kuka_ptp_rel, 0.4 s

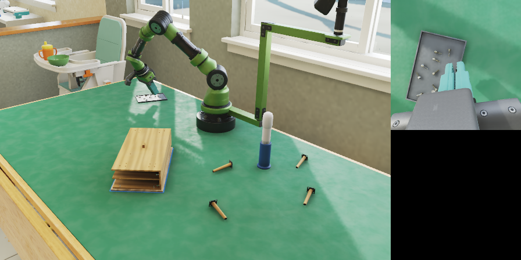R joints 41 42 -40 103 -19 60 92, 32 -404 52, -49 1 -87, 1 100 0, 6. Camera 1105 1139 717, -59 -68 -42, -76 66 0

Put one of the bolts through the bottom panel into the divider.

PTP_REL {A1 -10.22, A2 -18.63, A3 -1.56, A4 15.01, A5 -6.31, A6 -0.82, A7 -6.22}
GRIP(0.0)
